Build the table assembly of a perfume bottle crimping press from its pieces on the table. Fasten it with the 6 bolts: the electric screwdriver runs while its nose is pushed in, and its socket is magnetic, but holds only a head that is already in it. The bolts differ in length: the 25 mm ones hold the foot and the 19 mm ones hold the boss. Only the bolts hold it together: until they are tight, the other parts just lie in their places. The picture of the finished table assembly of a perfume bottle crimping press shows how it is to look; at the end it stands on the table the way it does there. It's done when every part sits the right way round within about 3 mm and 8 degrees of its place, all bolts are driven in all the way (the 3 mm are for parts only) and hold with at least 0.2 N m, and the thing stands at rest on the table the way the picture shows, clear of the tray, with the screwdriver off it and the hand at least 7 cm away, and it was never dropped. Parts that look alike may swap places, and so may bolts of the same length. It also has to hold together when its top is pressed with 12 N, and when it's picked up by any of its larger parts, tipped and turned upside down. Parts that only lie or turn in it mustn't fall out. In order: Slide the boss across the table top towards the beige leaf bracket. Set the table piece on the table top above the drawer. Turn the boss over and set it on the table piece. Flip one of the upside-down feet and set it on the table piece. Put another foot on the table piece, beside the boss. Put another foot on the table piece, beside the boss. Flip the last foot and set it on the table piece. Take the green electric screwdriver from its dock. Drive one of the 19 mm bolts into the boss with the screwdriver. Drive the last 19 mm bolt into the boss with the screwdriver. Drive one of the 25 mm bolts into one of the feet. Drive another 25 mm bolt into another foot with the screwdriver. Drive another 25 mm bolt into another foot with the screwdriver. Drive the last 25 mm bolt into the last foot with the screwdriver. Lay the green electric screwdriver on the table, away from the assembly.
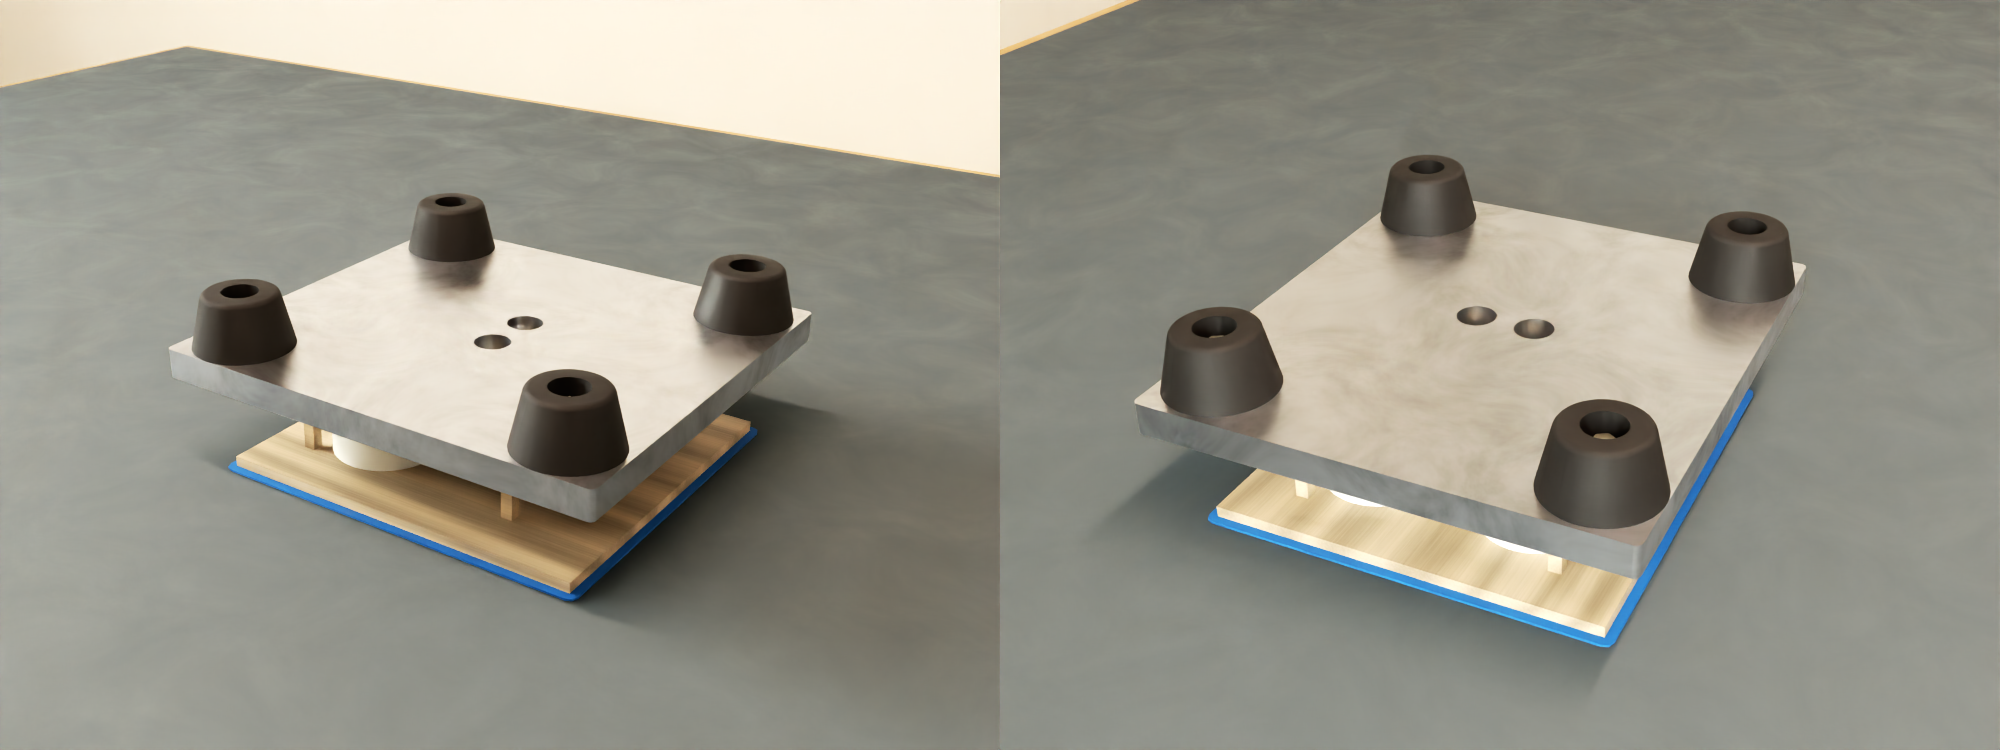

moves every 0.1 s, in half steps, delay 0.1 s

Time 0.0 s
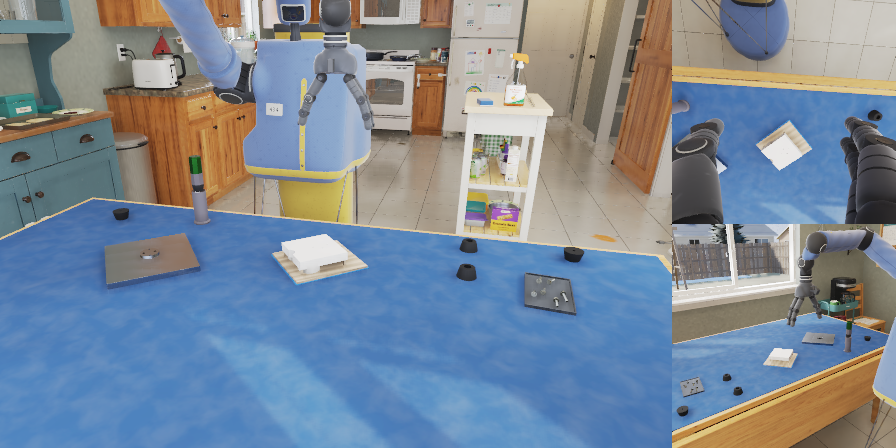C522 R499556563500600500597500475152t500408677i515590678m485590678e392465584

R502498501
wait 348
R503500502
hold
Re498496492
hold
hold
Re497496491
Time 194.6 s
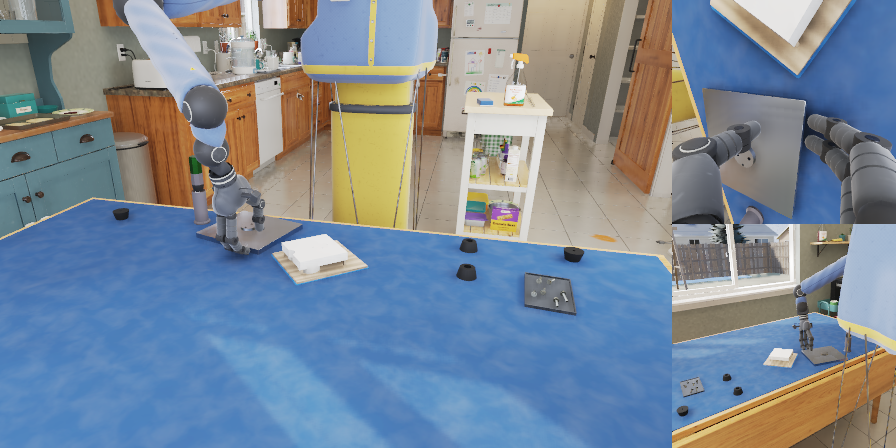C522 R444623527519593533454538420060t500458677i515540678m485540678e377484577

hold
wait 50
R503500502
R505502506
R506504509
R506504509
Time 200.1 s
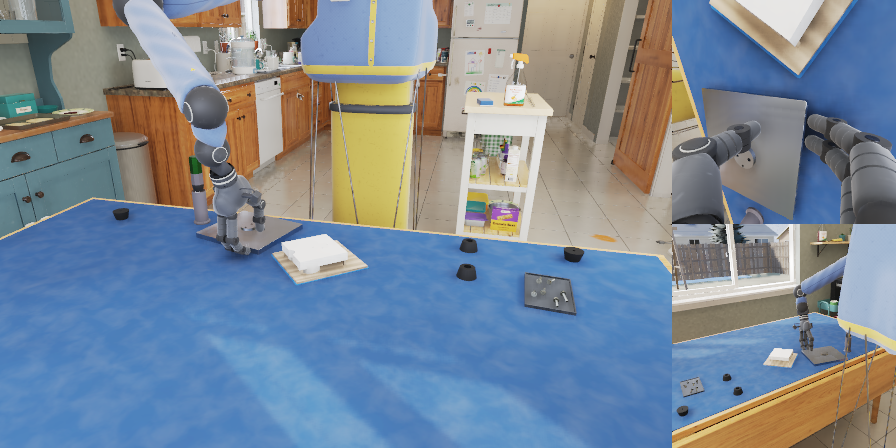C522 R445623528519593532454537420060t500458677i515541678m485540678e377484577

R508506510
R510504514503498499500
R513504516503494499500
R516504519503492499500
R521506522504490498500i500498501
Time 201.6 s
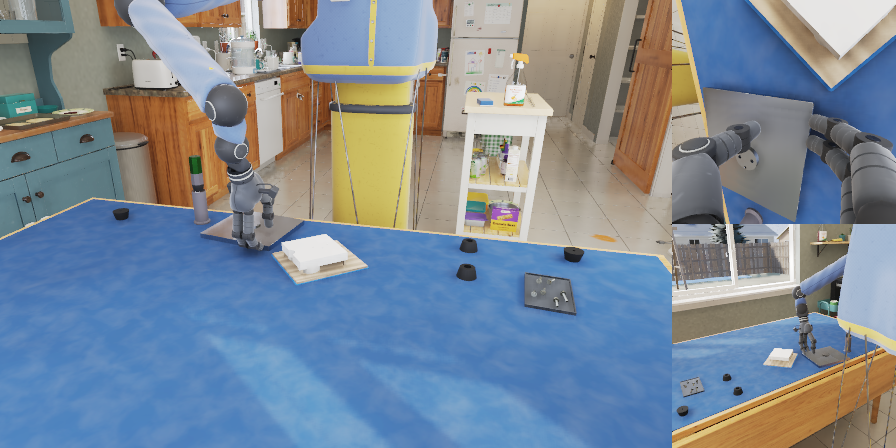C522 R450623534513593534465536413062t500457677i515541678m485541678e379484576

Rm500499500
Rm500499500
Rm500500499
Rm500501500
Ri500499500m500501500
Rm500500501
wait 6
Rm500500499
hold
hold
hold
hold
hold
Rm500500501
hold
hold
hold
hold
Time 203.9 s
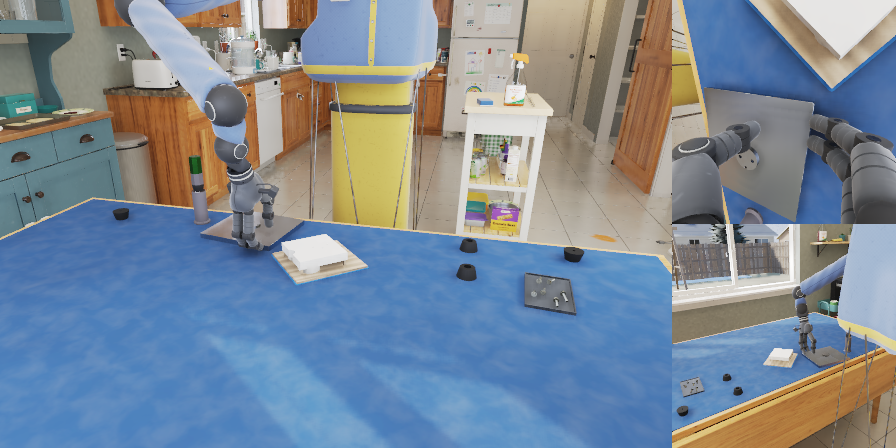C522 R450623534514593534465536413063t500457677i515542678m485542678e379484576

hold
hold
hold
hold
hold
hold
Ri500498500
hold
Rm500499500
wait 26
Ri500499499
hold
hold
hold
hold
Ri500498500
hold
Ri500498501
hold
R502498501t500501500i500499501m500499500
R497496491t500504499i500497499m500497499
R494492481t500501500i500499500m500499500
R495484479
R496476485
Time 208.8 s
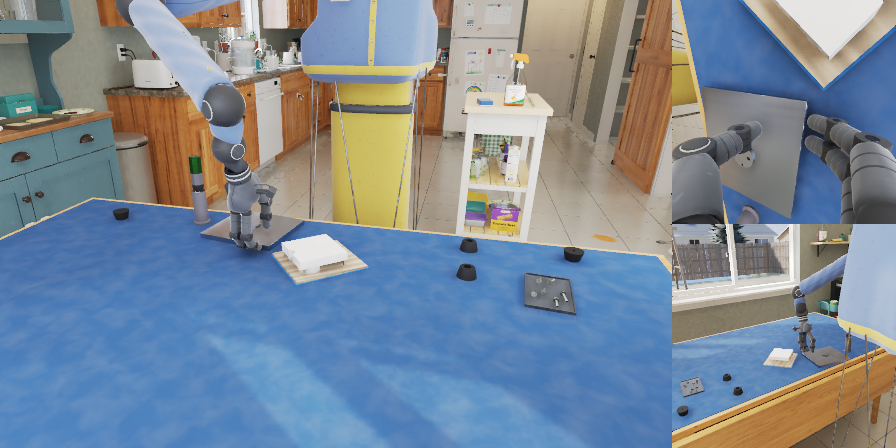C522 R449622531514593534465537414060t500459676i515541678m485541678e380483575

R495460489
R497446493
R499438494e494464498
R501444496
R501466498
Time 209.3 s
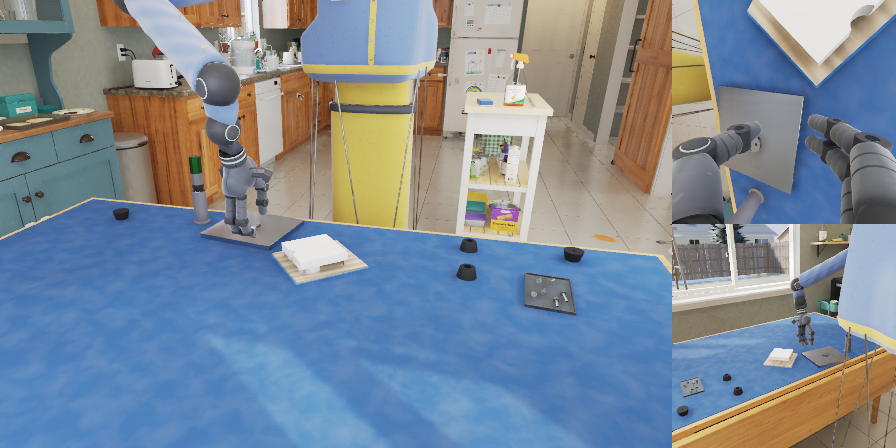C522 R448609529514593533465536413060t500458677i515541678m485541678e377475575

hold
hold
hold
hold
R503496502
hold
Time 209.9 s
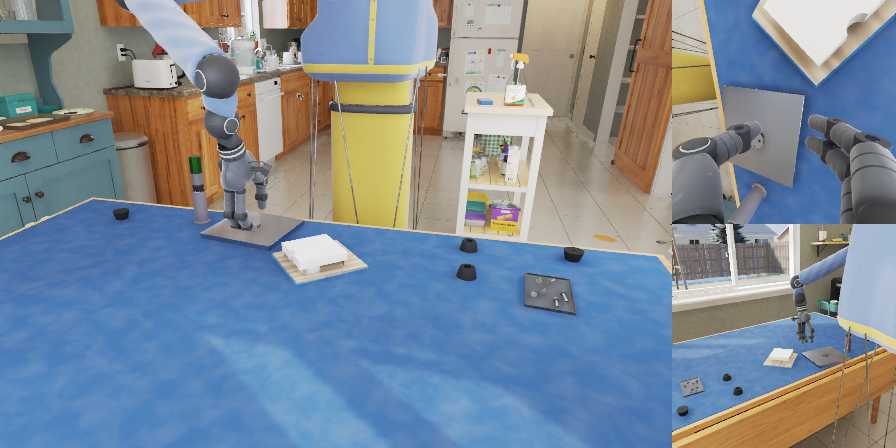C522 R448608529514593534465537414060t500458677i515541678m485541678e377475575

hold
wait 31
R503482502
R505460503
R504468508
R504500512502502501500
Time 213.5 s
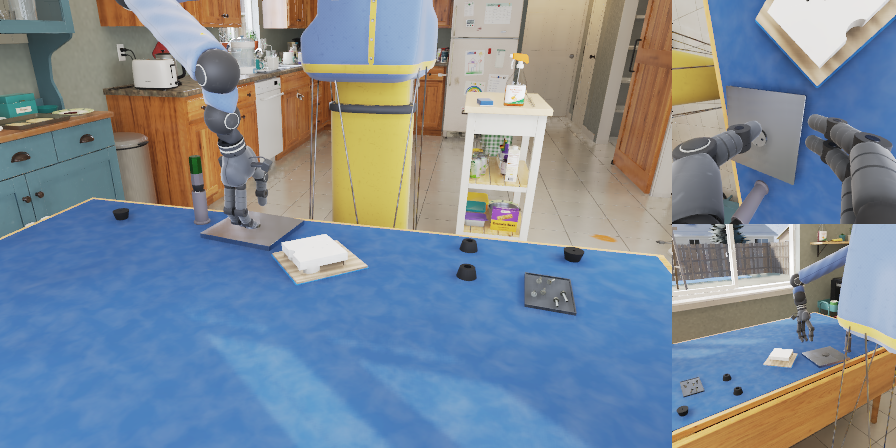C522 R448603529514593534465536413060t500458677i515541678m485541678e375472576

R504528512
R504540508503502499500e512524494
R504530505
R503510502
hold
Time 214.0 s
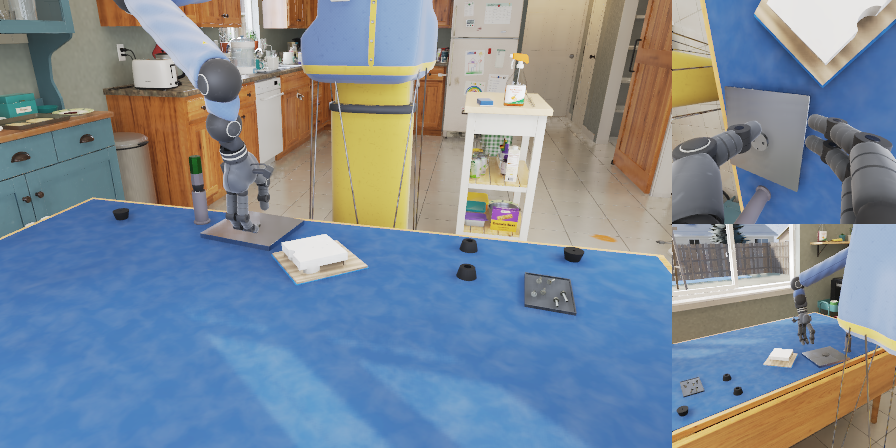C522 R449610531514592535464538415060t500458677i515541678m485541678e377476575

hold
hold
hold
hold
hold
hold
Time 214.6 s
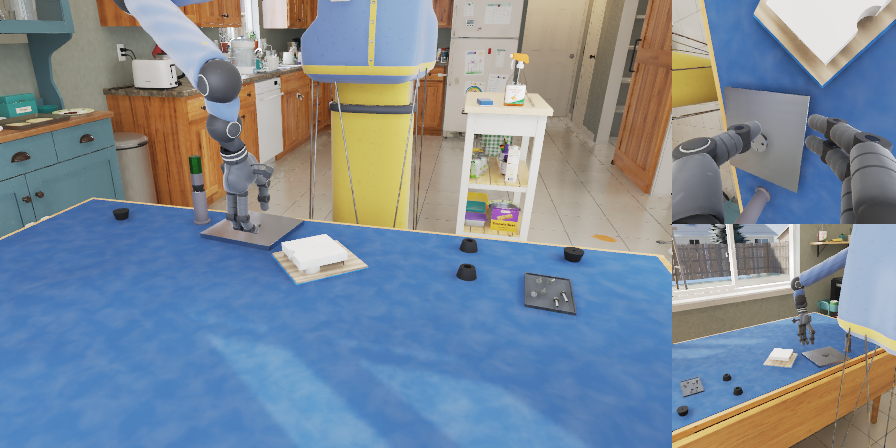C522 R449610531514593535464538415060t500458677i515541678m485541678e377476575

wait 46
R502506501
R501524503
R501538506
R503542507
R503540507
R503534507
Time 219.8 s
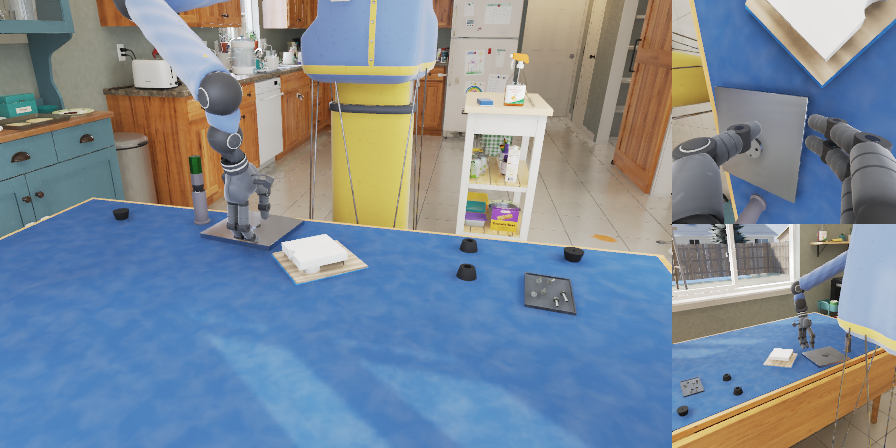C522 R449619532514592535464538415060t500458677i515541678m485541678e379483575

R503522507
R502510504
hold
hold
hold
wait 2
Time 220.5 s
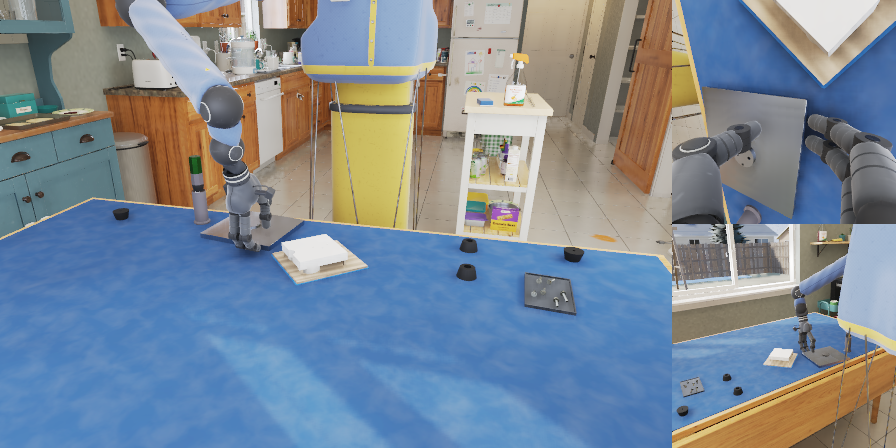C522 R449623532514593535464538415060t500458677i515541678m485541678e379485575

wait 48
R502498504
R504502508
R506504509
R506506509
R508506513
R510504517502498501500
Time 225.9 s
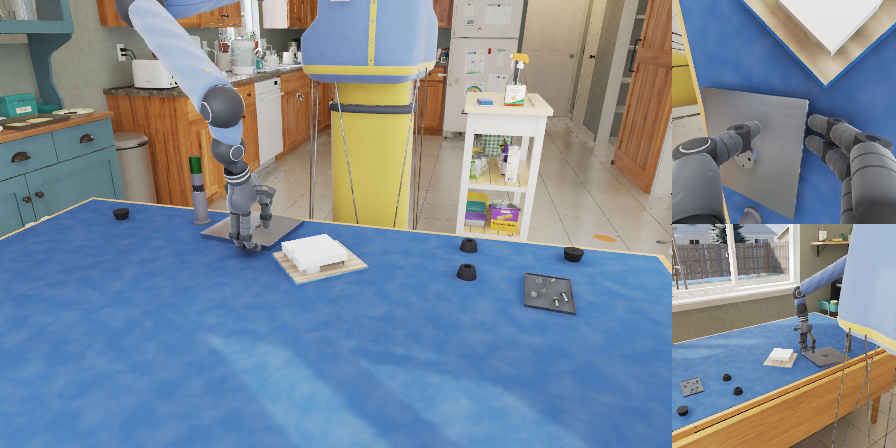C522 R449623533514593534464537414060t500458677i515541678m485541678e379485576

R512504518503494499500
R515504520503492499500
R520506524504490498500i500497500m500497500
R522506528504488498500
R521506529506488499500
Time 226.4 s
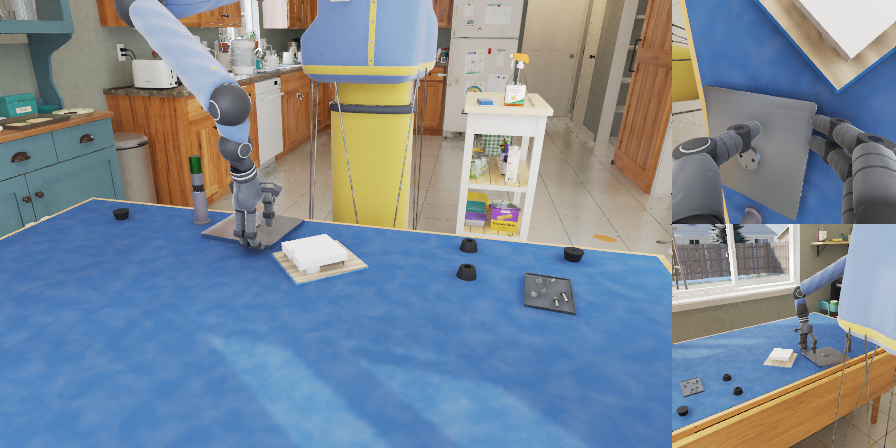C522 R452623537511593534469536412065t500458677i515546678m485545678e379485576

R521506529506488499500i500493501
R521506529506486499500i500492501m500494501
R520506531503486499500i500492501m500493501
R502498501500500500500t500498500i500494501m500495501
Ri500494500
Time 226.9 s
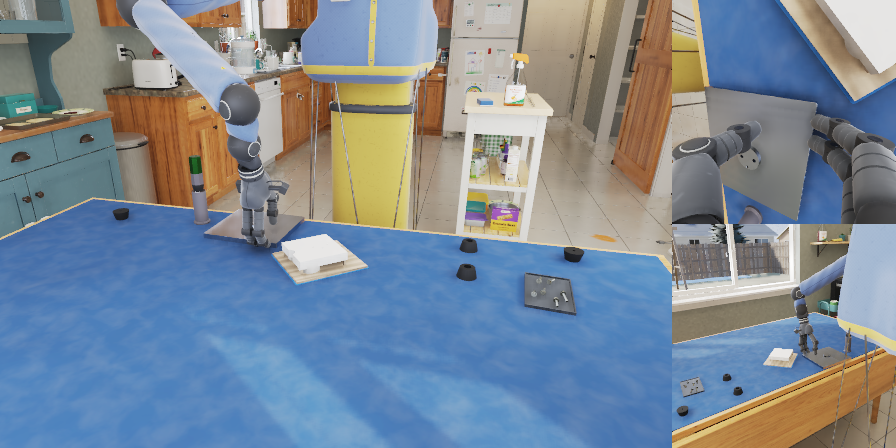C522 R454623539509593534474536410063t500458677i515544678m485544679e380485575

hold
Rm500497499
hold
hold
hold
Ri500496499
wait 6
Rm500498499
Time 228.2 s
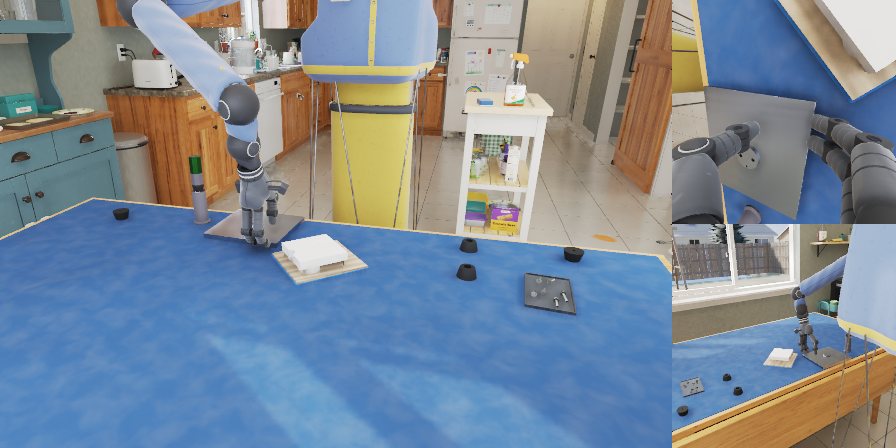C522 R453623539509593534474536410064t500457677i515543678m485543678e380485575

Ri500496499
hold
hold
hold
Ri500495499
Rm500498500
hold
hold
hold
hold
Ri500495500m500498501
hold
hold
hold
hold
hold
Rm500497499
hold
hold
hold
hold
Rm500498500
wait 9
Rm500498499
hold
hold
hold
Rm500498500
hold
hold
hold
hold
hold
hold
Rm500498501
hold
hold
hold
hold
hold
Rm500498499
hold
hold
hold
hold
hold
R503498499t500502500i500497500
R498496489t500507499i500495499m500495499
R495490482t500512498i500491499m500491499
R496484481t500499500i500500501m500500501
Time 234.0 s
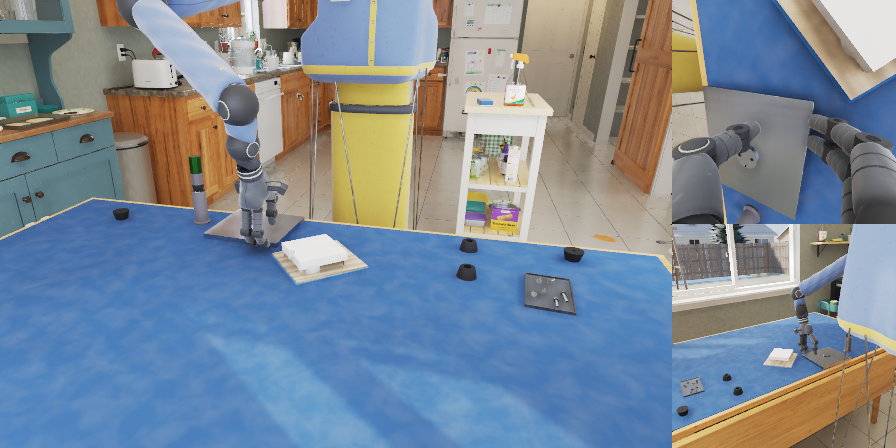C522 R453623537509593535474536410057t500460676i515539678m485540677e381484574

R499472484i500502501m500502501
R500456493
R499444497i500502500
R501438496e491464499
R501448496
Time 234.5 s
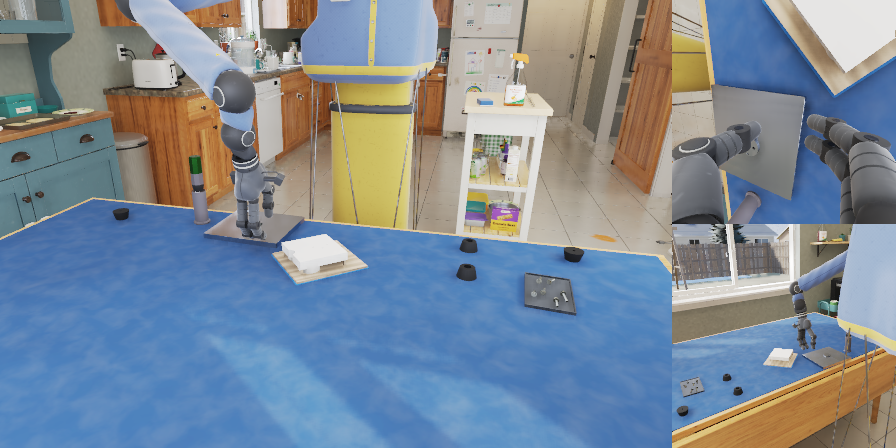C522 R452613534509593534474535410060t500458676i515540678m485540678e379477574

R501472498
R502492501
hold
hold
hold
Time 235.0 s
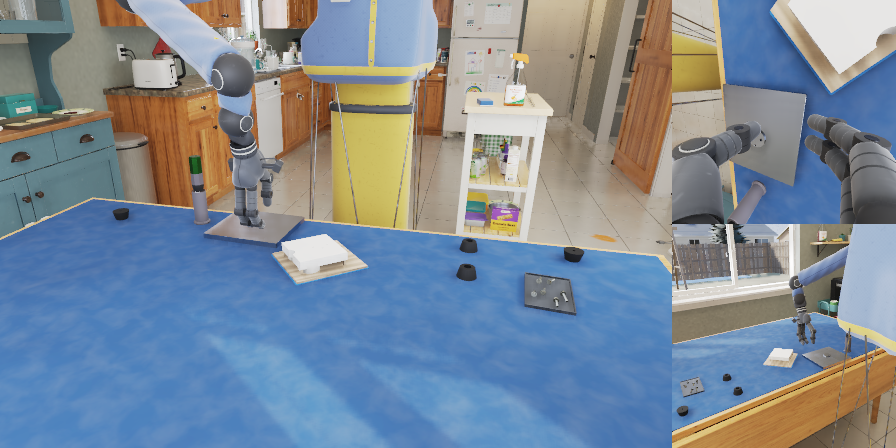C522 R451608533509593535474536410060t500458676i515540678m485540678e378475574

hold
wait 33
R502484501e503482495
R503462502e504454491
R506466502501502498500
R508496506503504499500e506494495
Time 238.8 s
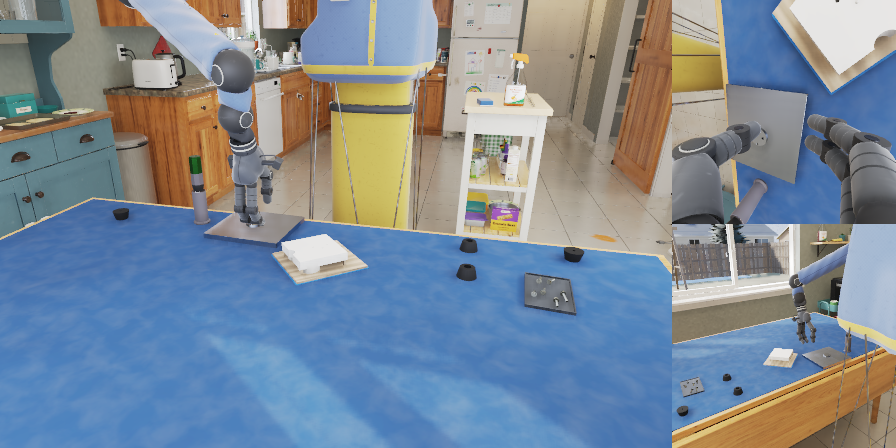C522 R452603533509593535474536410060t500458676i515540678m485540678e378469573

R510526507504504498500
R508536503
R505530503
R503512502
R502500501
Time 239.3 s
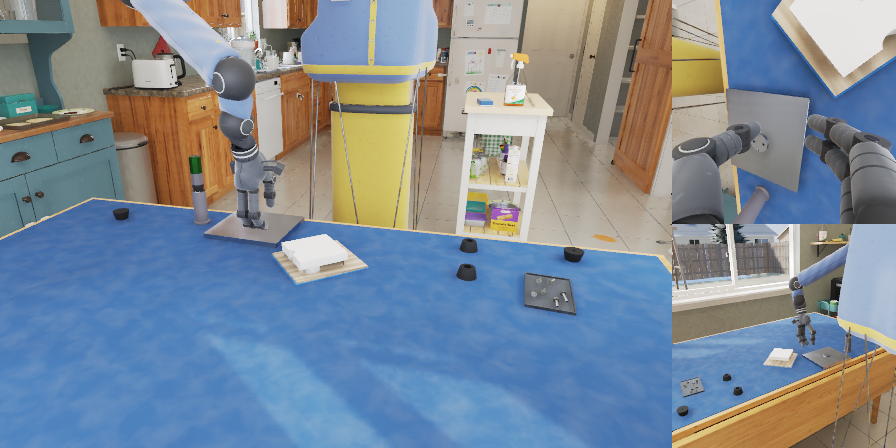C522 R453610534511592537473538412060t500458676i515540678m485540678e380474572

hold
hold
hold
hold
hold
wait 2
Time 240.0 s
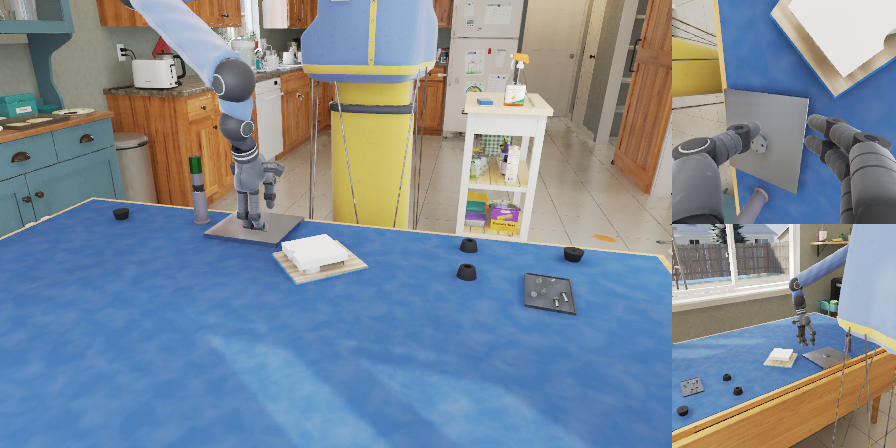C522 R453610534511593536473538412060t500458676i515540678m485540678e380474572

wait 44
R503498502
R503512502
R502530504
R502542504
R504544505e513528495
R504540505
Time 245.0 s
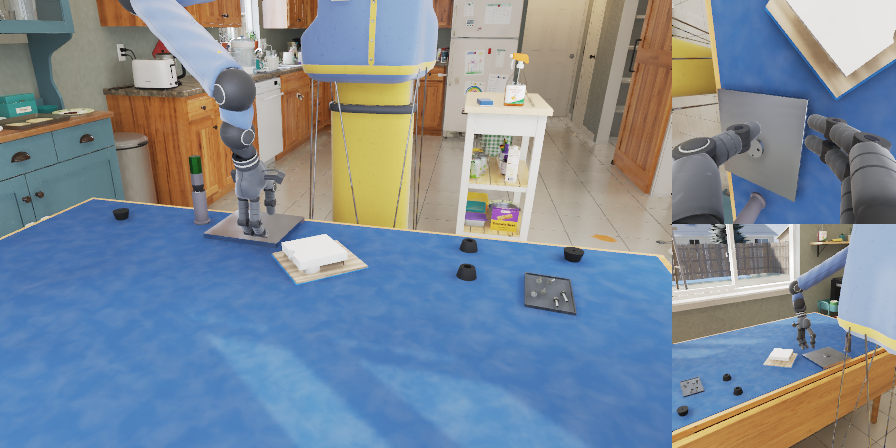C522 R453617535511592537473538412060t500458676i515540678m485540678e382479572

R503532507
R501518506
hold
hold
hold
